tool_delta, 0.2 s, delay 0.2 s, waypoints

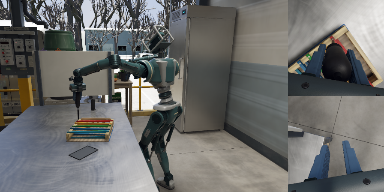R -187 345 2401, -23 93 30, 78 -1 63, 24. L -506 386 1557, -17 97 18, 74 0 67, 36. Base. Camera 1387, 0 22 97, 100 -1 0

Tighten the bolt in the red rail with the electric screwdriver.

R500500500500500500500 L503499501500499500466 B500500500
